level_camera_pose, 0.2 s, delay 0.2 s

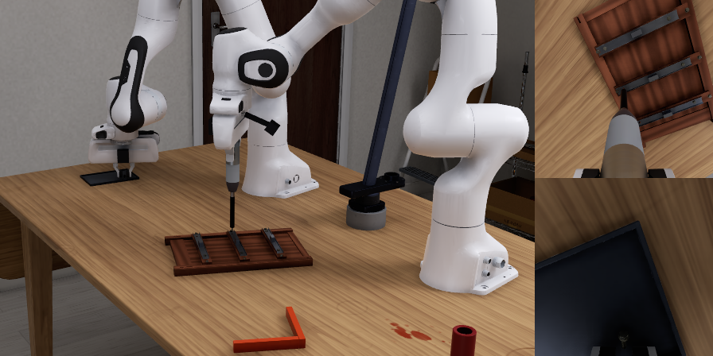R -405 754 2363, 0 100 0, 99 0 13, 11. L -71 550 1885, 1 100 0, -19 0 -98, 32. Camera 774, 0 31 95, 100 -2 0
R399688841500600500599500513011 L482637721501600500481500402032

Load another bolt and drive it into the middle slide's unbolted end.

R399689841500600500599500513011 L482637721501600500481500402000
